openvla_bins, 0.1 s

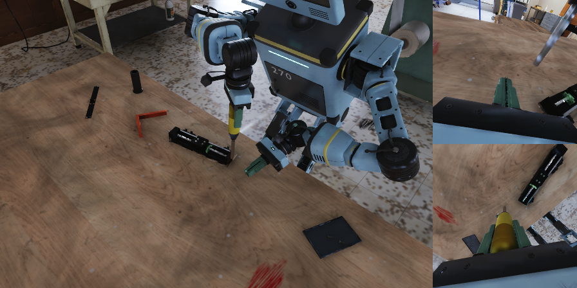R 56 -73 950, -1 73 68, -23 -67 71, 35. L 109 92 1069, -79 61 -4, -49 -60 63, 2. Base. Camera 879, 1 -73 -68

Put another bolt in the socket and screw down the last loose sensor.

128 128 128 128 128 128 58 136 132 125 133 111 104 0 128 128 128
